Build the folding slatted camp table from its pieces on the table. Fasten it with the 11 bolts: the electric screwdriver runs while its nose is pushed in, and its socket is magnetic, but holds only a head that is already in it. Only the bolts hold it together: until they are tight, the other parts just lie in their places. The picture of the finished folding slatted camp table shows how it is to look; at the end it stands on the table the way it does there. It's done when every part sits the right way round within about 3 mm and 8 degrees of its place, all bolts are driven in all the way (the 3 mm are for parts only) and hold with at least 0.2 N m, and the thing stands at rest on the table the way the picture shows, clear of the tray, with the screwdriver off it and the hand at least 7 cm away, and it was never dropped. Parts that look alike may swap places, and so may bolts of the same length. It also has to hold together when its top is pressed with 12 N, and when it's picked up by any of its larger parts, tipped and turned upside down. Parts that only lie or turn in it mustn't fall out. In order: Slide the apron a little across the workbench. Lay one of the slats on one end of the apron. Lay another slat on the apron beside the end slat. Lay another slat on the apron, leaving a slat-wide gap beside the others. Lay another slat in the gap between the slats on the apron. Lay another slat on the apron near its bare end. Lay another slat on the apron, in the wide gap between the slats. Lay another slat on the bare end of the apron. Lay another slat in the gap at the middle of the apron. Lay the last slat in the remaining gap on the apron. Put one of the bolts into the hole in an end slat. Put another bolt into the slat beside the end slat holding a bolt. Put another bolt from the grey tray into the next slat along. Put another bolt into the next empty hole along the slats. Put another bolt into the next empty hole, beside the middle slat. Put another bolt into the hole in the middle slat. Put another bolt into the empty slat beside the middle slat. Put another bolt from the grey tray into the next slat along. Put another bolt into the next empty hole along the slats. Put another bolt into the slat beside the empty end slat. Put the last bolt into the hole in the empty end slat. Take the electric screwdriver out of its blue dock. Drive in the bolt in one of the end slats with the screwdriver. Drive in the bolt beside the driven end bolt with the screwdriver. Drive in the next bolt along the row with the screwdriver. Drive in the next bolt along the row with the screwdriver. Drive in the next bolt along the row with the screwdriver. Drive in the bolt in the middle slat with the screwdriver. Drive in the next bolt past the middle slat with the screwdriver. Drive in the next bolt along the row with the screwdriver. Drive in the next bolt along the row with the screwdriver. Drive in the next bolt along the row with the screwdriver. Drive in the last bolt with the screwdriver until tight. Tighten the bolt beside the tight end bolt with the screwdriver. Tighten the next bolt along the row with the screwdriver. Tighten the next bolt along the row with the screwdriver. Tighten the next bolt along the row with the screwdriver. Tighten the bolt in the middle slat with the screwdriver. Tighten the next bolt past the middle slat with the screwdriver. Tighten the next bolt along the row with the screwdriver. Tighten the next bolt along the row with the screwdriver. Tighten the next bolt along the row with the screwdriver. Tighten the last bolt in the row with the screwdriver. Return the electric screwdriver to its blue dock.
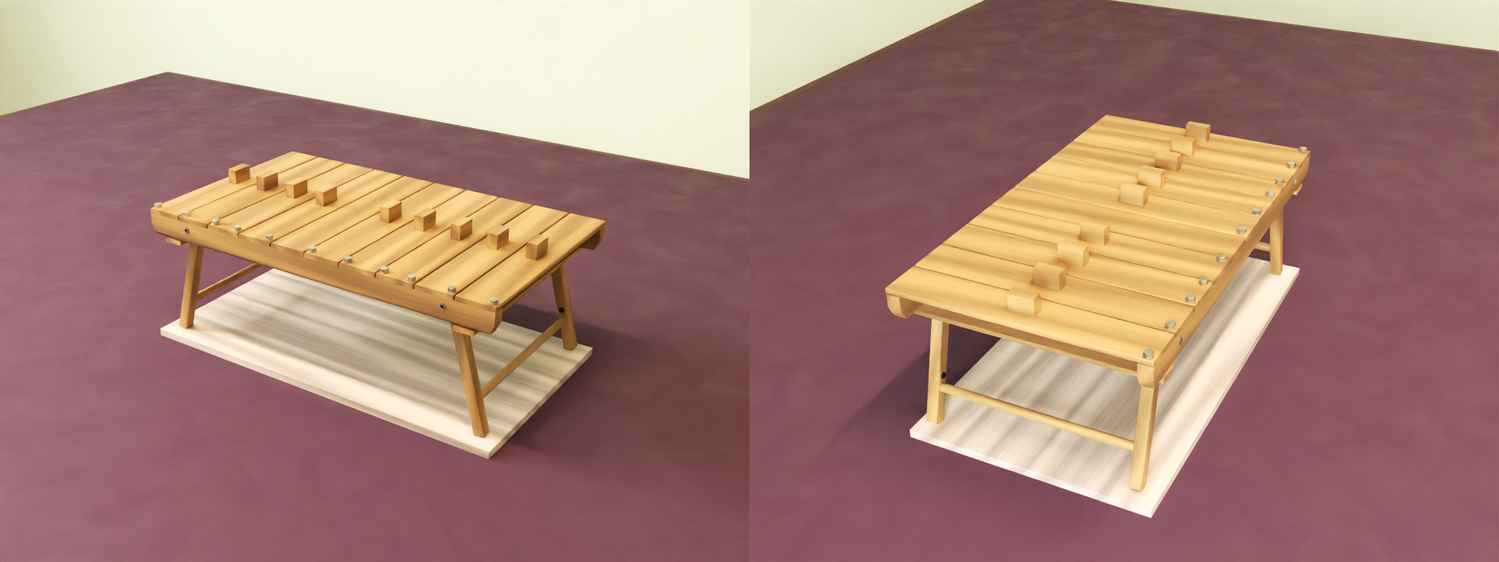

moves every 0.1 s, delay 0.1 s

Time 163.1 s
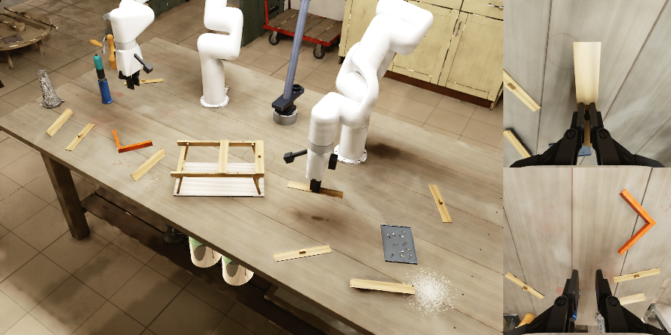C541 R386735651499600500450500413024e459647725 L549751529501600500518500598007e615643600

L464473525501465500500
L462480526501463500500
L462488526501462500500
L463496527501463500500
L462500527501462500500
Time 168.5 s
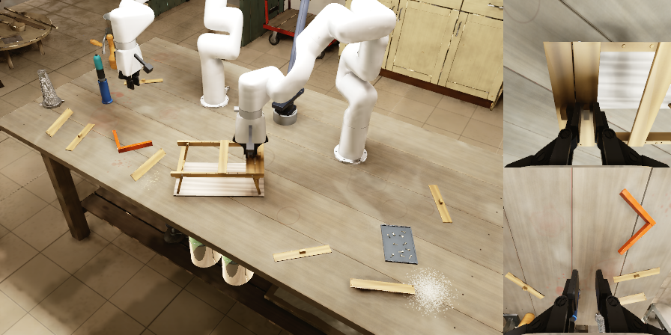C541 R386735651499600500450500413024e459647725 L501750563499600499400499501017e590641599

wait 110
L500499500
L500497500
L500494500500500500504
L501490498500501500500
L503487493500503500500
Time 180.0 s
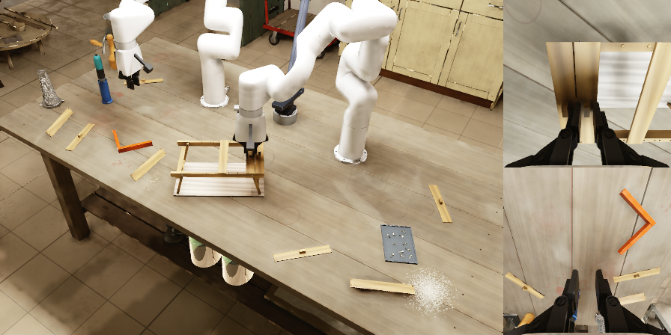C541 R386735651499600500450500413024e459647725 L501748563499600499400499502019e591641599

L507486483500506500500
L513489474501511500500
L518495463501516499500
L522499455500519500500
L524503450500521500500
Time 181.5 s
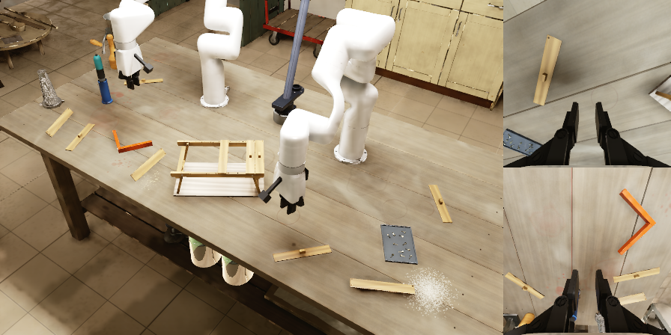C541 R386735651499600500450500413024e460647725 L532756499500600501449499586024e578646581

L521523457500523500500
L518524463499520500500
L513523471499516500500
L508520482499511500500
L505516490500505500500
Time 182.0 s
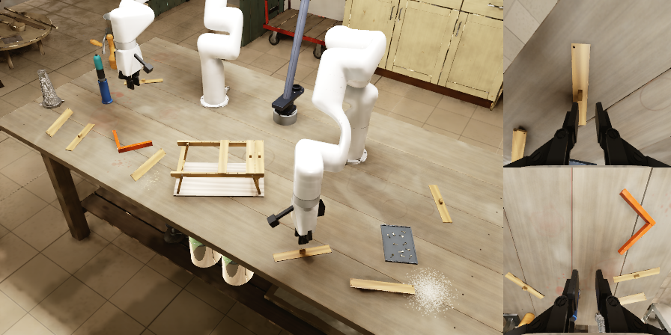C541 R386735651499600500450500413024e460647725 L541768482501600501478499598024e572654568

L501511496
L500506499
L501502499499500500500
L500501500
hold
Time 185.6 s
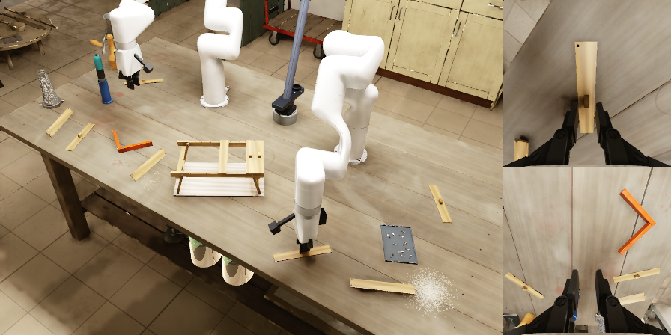C541 R386735651499600500450500413024e459647725 L541773481501600501480499598027e570656565

L499511499500500500493
L499508499
L499506500
L500503500
L500502500
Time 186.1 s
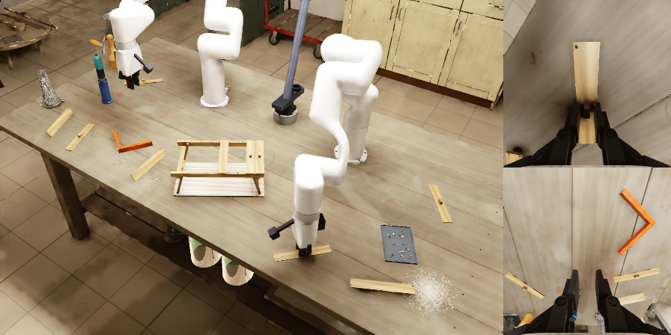C541 R386735651499600500450500413024e459647725 L541777481501600501480499598020e569658563

hold
L500501500500500500480
hold
hold
hold
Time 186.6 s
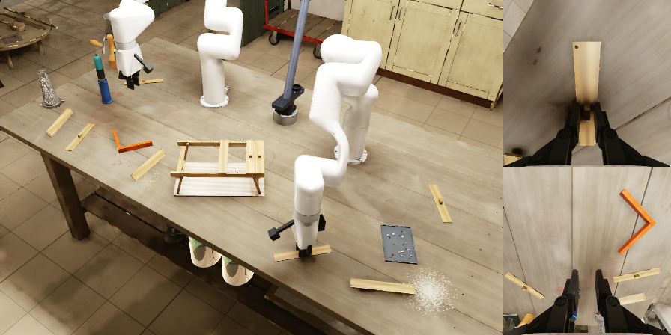C541 R386735651499600500450500413024e459647725 L541778481501600501480499598014e569658563

hold
hold
hold
hold
hold
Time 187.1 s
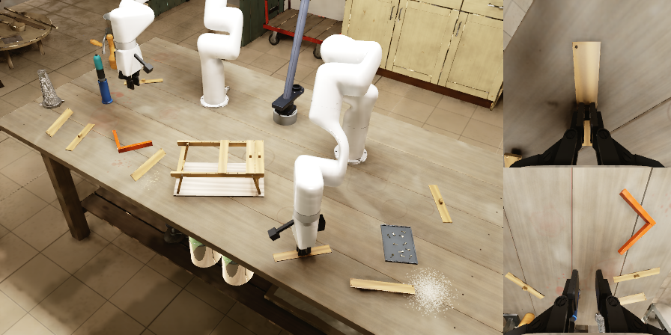C541 R386735651499600500450500413024e459647725 L541778481501600501480499598007e569658563

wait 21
L500498500
L500496500
L499491500
L498487502500501500500
L495481507500504500500
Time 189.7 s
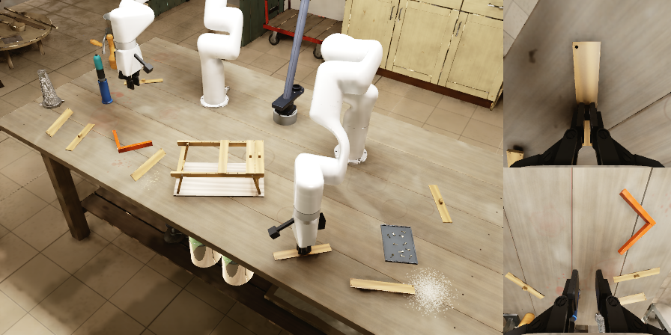C541 R386735651499600500450500413024e459647725 L540775481501600501481499598007e570656565

L492476514500508500500
L486473522500513500500
L481471530501517500500
L477470535501519500500
L477470535500520500500
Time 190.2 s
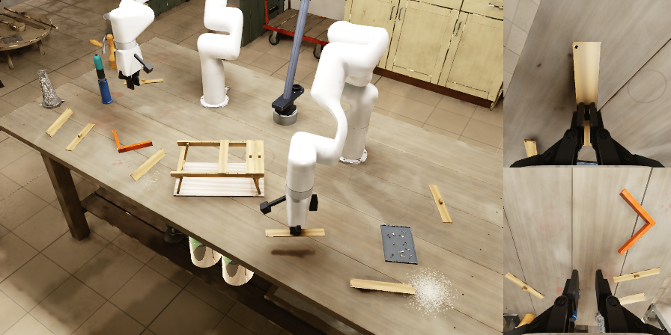C541 R386735651499600500450500413024e459647725 L532761493501600501504499600007e576649575

L477470535500521500500
L475469536500521500500
L477471536501521499500
L477472536501522499500
L474474538501523500500
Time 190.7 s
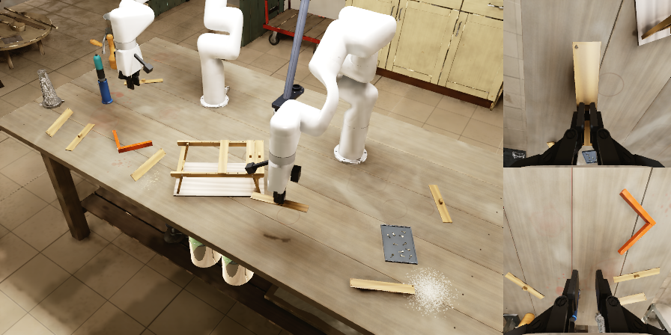C541 R386735651499600500450500413024e459647725 L521746511501600500541499591007e583643587

L474480539500524500500
L474490541500525500500
L472495543500527500500
L472499543500527500500
L472501544501527500500
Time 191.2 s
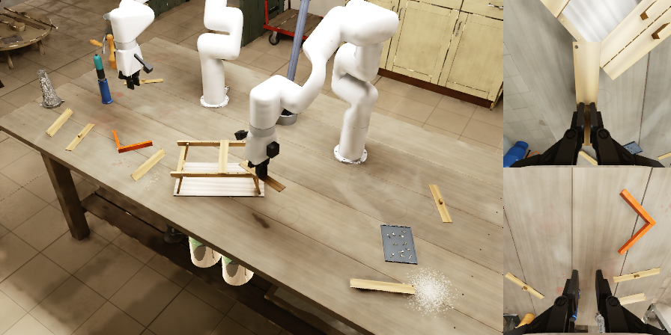C541 R386735651499600500450500413024e460647725 L507740532501600500577499563007e586642593

L471501544500527500500
L471502544500527500500
L471503544500527500500
L472503542500527500500
L475504537500524501500
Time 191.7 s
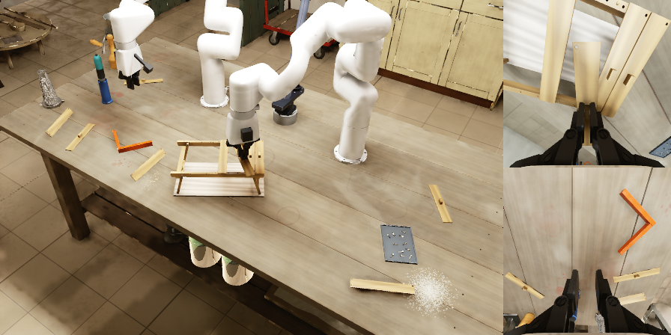C541 R386735651499600500450500413024e460647725 L492741554501600499598499521007e583642595

L479508532500520500500
L487510519500512500500
L492512512500507500500
L497510505500503501500
L499507502
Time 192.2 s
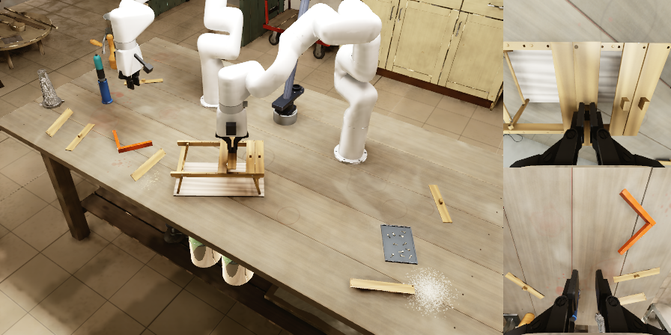C541 R386735651499600500450500413024e460647725 L486746565501600499600499499007e579643595

L500504499
L500502499
hold
hold
hold
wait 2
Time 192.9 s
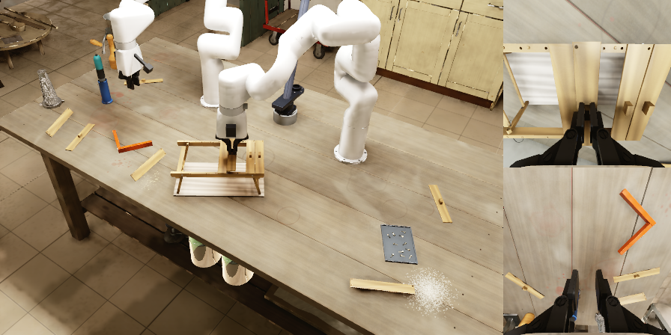C541 R386735651499600500450500413024e459647725 L486747564500600499600500499007e579643595

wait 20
L500502499
L500503499500501499500
L501505499
L500503499500500500500
L500503499
L500503500
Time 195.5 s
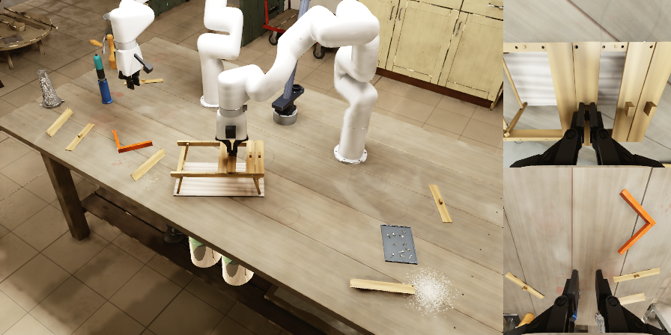C541 R386735651499600500450500413024e460647725 L486749564501600499600499498007e578643594

L500503500
hold
L499501500
L499501500500500500515
L500501500500500500510
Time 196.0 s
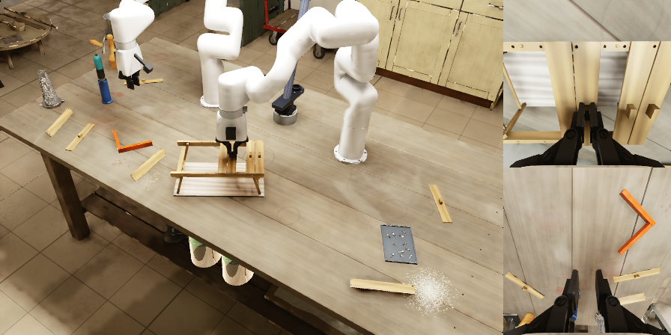C541 R386735651499600500450500413024e460647725 L486750564501600499600499499007e577644594

L500501500
hold
hold
hold
hold
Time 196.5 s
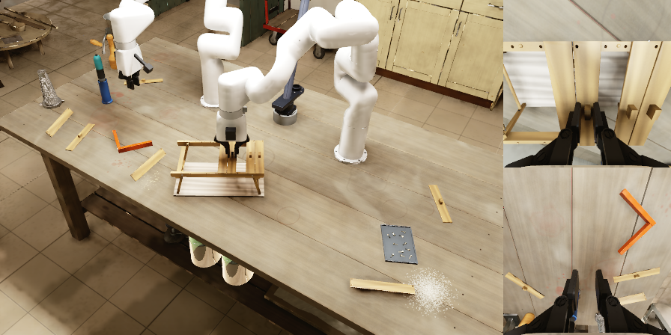C541 R386735651499600500450500413024e460647725 L486750564501600499600499499017e577644594

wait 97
L500498500
L500496500
L501491500
L504488499500499500504
L512486498500496500500
L522487497500493500500
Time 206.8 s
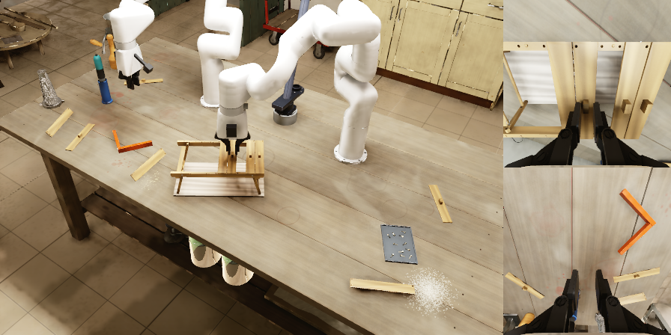C541 R386735651499600500450500413024e460647725 L488746564501600499600499501019e581643595

L535491494500489500500
L545494492500486500500
L552498491501483499500
L553498491501481500500
L553498488500479500500e539502516
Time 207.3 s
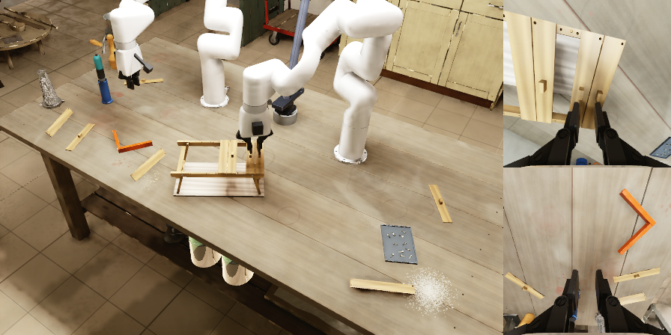C541 R386735651500600500450500413024e459647725 L510743560501600500597499526021e598641603

L553499483500477499500
L548499478500476499500
L547499472500473499504
L543498468500472500500
L542498464501470500500
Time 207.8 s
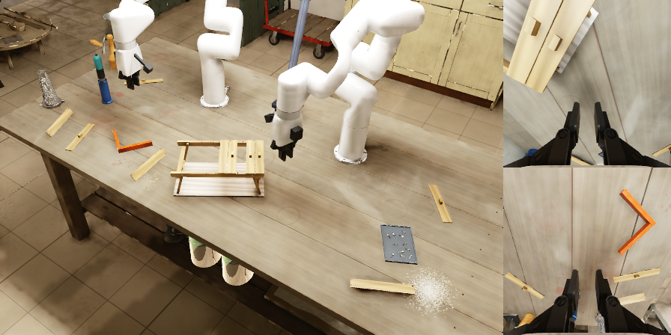C541 R386735651499600500450500413024e459647725 L535742548501600500575500566021e612643611

L540498464500471500500
L541499464500472499500
L544500467500472499500
L545500470500473499500
L547500473499474499500
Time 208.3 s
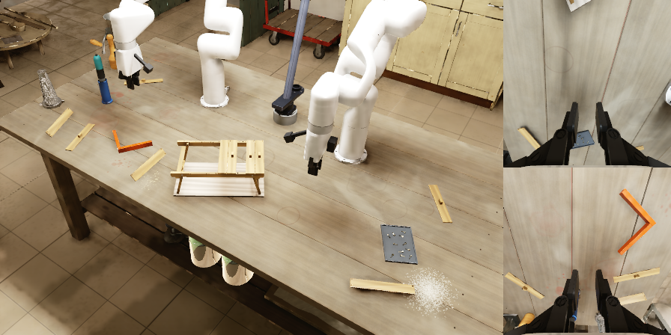C541 R386735651499600500450500413024e460647725 L557742531501600501534499594025e612643614

L550500476499474500503
L551502480500474500500
L553504484500474500500
L553507488500474499495
L552509493499475499500
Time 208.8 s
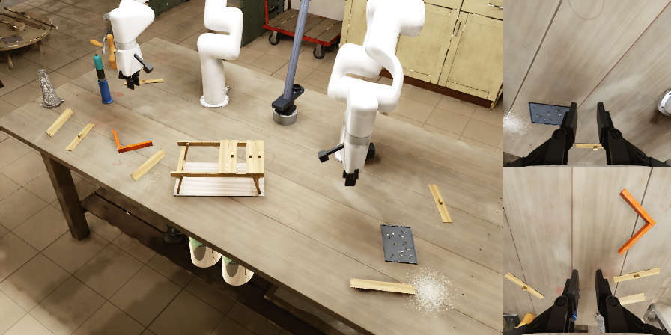C541 R386735651499600500450500413024e460647725 L583743521500600501488499599028e610643617

L553511497500474499500
L553512500500475499500
L555512502500474500500
L553513506500475500500
L553513509500474499500
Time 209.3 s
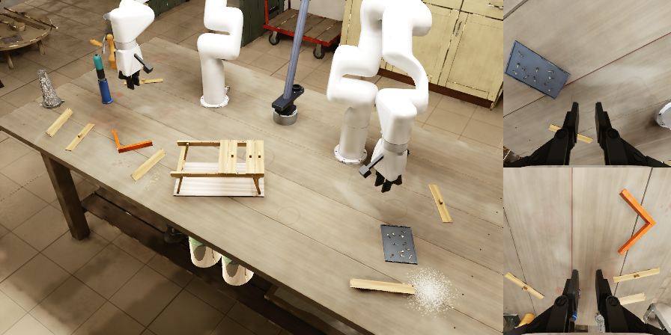C541 R386735651499600500450500413024e460647725 L610749521499600501445498584024e608643618

L551513513500474499500
L550514516500473499500
L549516519500473499500
L546517520500473499500
L548518521499472500500
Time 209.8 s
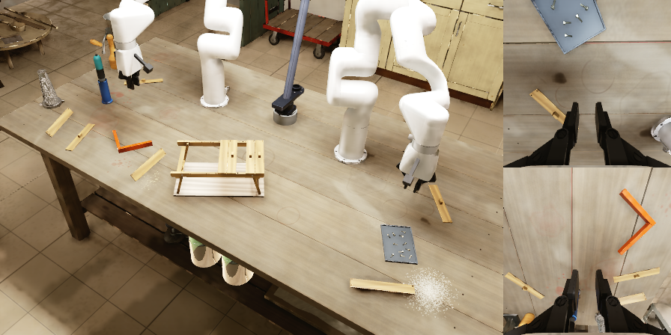C541 R386735651499600500450500413024e460647725 L636757530499600502413499549024e605642616

L547518518500473500500
L547518513500475499500
L544518506500478499500
L539518503500482499500
L528517499500488499500
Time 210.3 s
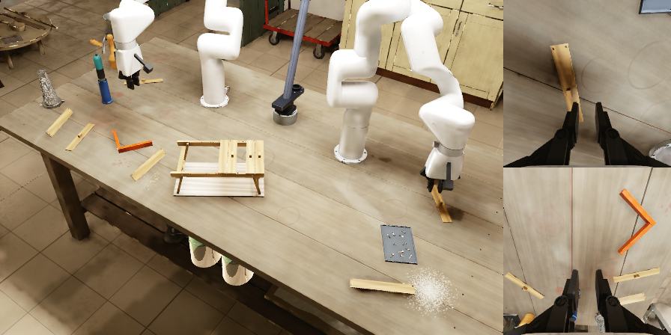C541 R386735651499600500450500413024e459647725 L658766536498600501400498509024e606641600

L516515498500493499500
L507513499
L503508499
L500504499
hold
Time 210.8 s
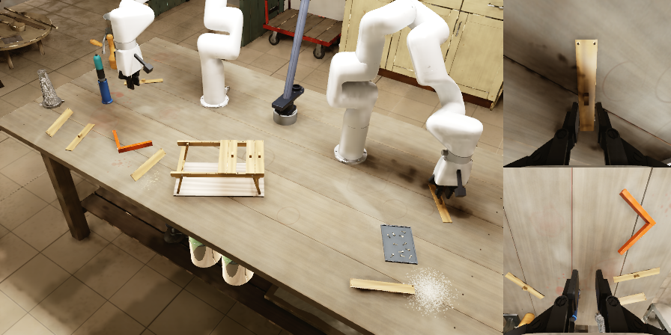C541 R386735651499600500450500413024e460647725 L663771535499600501400499503024e606642590

hold
hold
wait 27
L500501500500500500503
L500505499500500500503
L501511499500500500497
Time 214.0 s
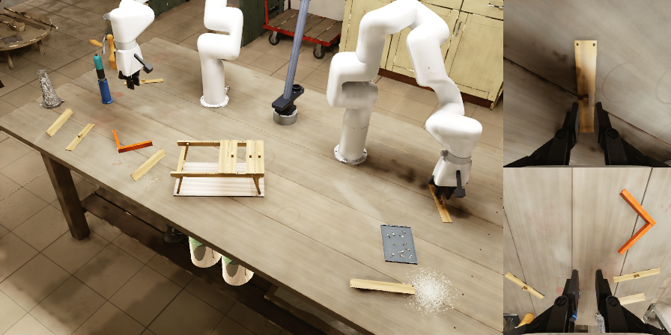C541 R386735651499600500450500413024e460647725 L663772535499600501400499503024e606642589

L501513499
L501511500
L501508499499499500500
L501506499
L500504500
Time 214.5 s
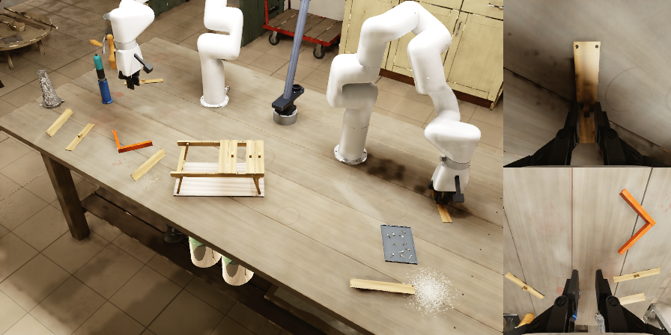C541 R386735651499600500450500413024e460647725 L663777535499600501400499502021e606644582

L500502500
hold
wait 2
L500500499500500500479
hold
hold
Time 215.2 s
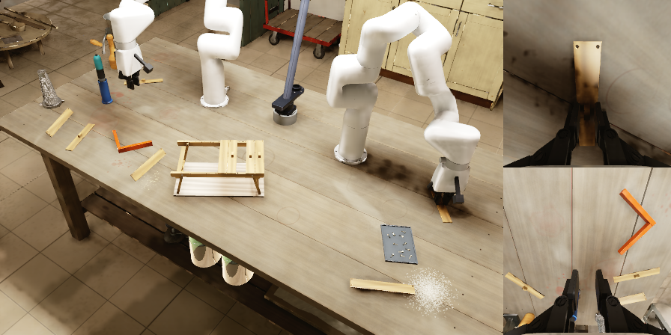C541 R386735651499600500450500413024e460647725 L663778534499600500400499502020e606644581

hold
hold
hold
hold
hold
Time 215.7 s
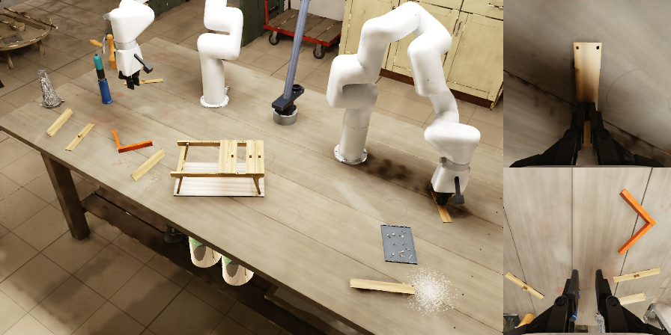C541 R386735651499600500450500413024e460647725 L663778534499600500400499502007e606644581

hold
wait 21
L499498500
L499496501
L498491501500501500500
L497487501500502500500
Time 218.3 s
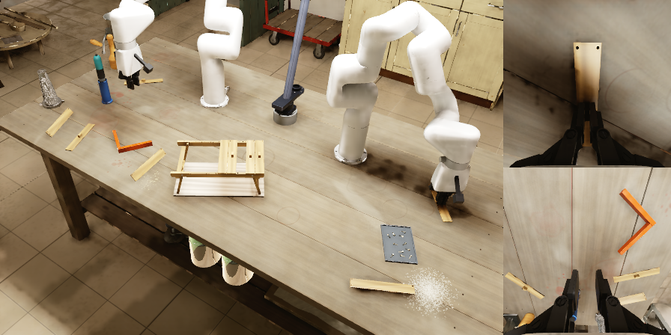C541 R386735651499600500450500413024e460647725 L663776535499600501400499502007e606643584

L490482501500505500500
L479481502501509500500
L468478500500514500500
L460477498500518500500
L456477492500522501500
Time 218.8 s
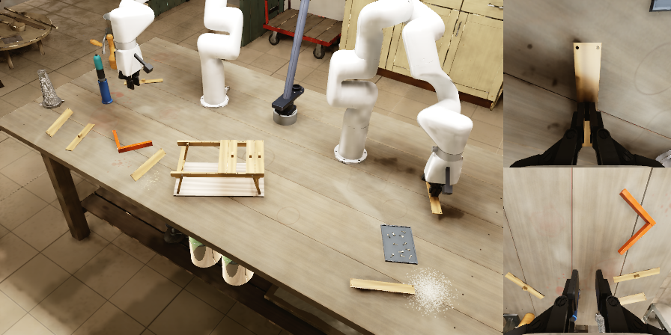C541 R386735651499600500450500413024e460647725 L651766535500600500402500521007e606641605

L456477486501525501500
L456477482501527501500
L455477480501528500500
L453479480501527500500
L451481481501527501500
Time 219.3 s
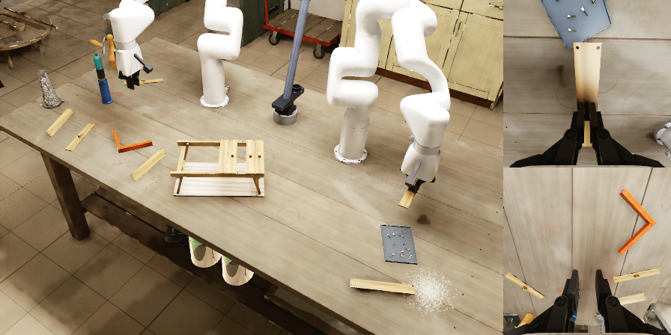C541 R386735651499600500450500413024e460647725 L628755526501600501422500562007e607643617

L449481484500527501500
L451482489500526501500
L450483491500525501500
L449484492500525501500
L446485495500526501500
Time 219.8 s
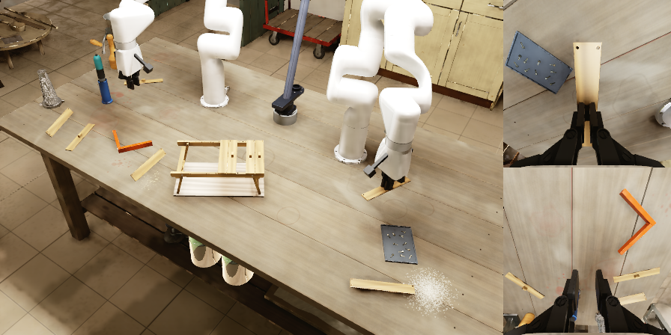C541 R386735651499600500450500413024e460647725 L602745520501600501459499591007e610644618

L450486499500525501500
L449487503500525500500
L449490507501525500500
L449495511501525500500
L448497515500526501500
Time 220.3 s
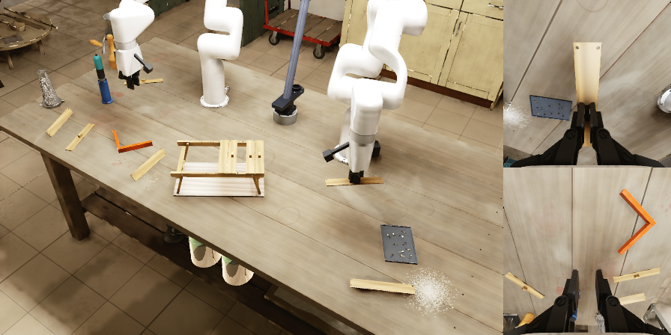C541 R386735651499600500450500413024e460647725 L576740522501600501503499600007e612643616

L449499520500526501500
L450500523500526501500
L452501526500526500500
L455502529501527500500
L457501531501527501500
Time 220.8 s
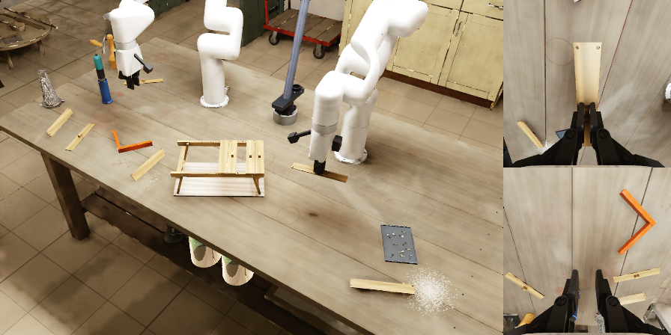C541 R386735651499600500450500413024e460647725 L551740535502600501548499588007e613643613

L458502534500528501500
L460501536500528501500
L462502538500530500500
L462501535500529501500
L460501532501528501500
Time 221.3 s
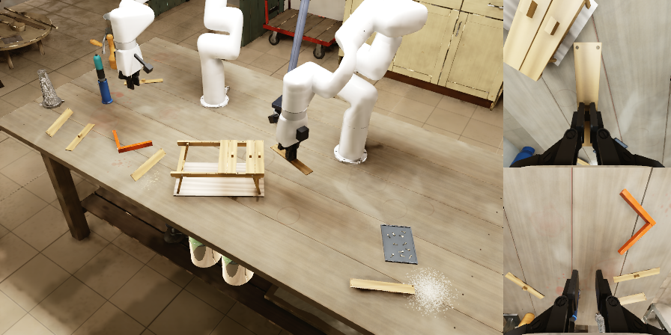C541 R386735651499600500450500413024e460647725 L530741553501600500585499553007e613643610

L456501525501526500500
L452501518500523500500
L449502514500521500500
L449501511500520501500
L454504509500517501500
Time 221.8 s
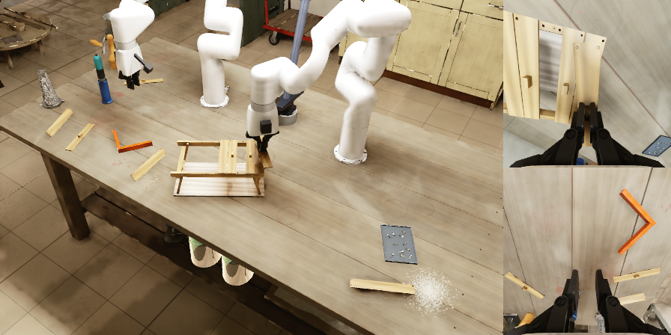C541 R386735651499600500450500413024e460647725 L506741562502600500599498513007e596641601

L462506507500513501500
L473510506500509500500
L485511502500505501500
L494511501
L498508500
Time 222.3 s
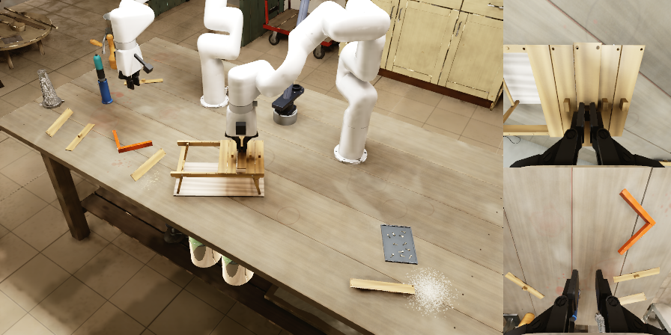C541 R386735651499600500450500413024e460647725 L494746565501600500600499499007e585642597

L499504500
hold
hold
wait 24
L500501499
L500502499501500500500
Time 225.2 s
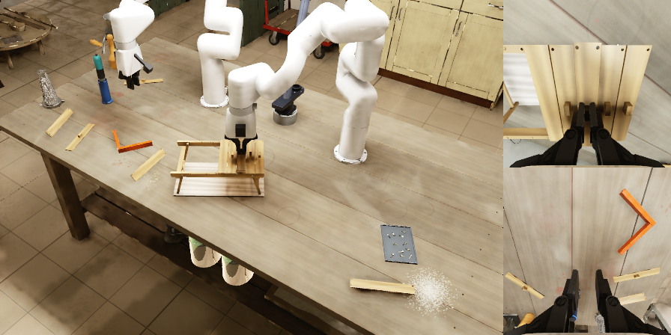C541 R386735651499600500450500413024e460647725 L493747565501600500600499499007e585642597

L500504498
L500504498
L500504499
L500503500
L500503500
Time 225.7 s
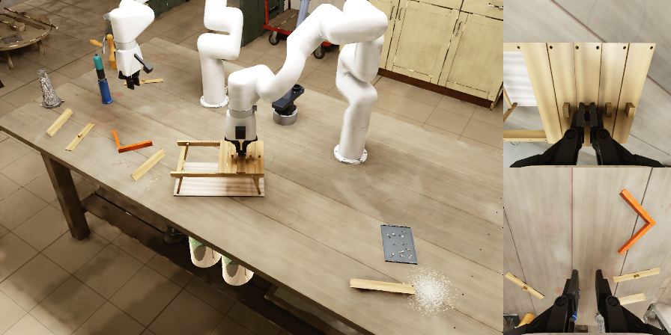C541 R386735651499600500450500413024e460647725 L493749564501600501600499499007e583642596

hold
L501502500
L500501500500500500514
L500501500500500500510
hold
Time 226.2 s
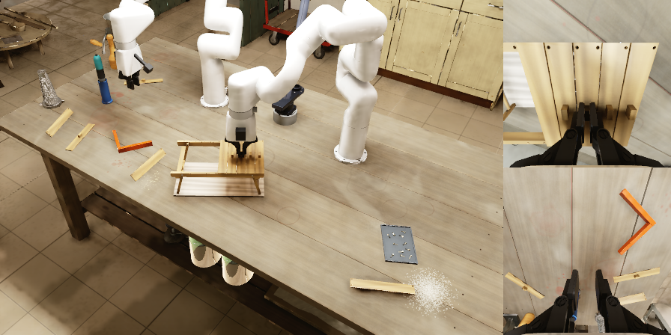C541 R386735651499600500450500413024e460647725 L493750564501600501600499499010e583642596

hold
hold
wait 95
L500498500
L500496500500500500505
L500491499500499500500
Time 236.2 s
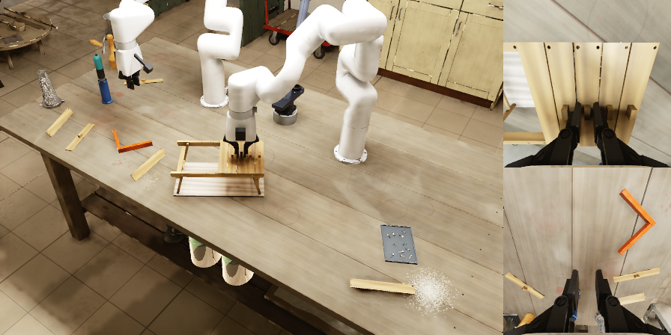C541 R386735651499600500450500413024e460647725 L493749564501600501600499499017e583642596

L502488498499497499500
L504486493498492499500
L509488487496485498500
L514491479494477497500
L519495474492470496505
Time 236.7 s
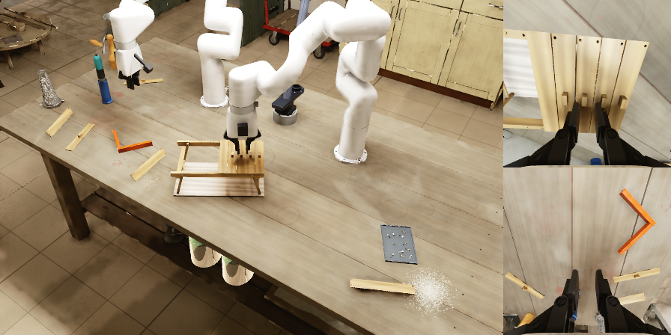C541 R386735651499600500450500413024e460647725 L496744560503600497599498514022e587641597

L522498470490465497500
L524500469489463497507
L523501470488463498500
L523502469488463499500
L523502469487464500503
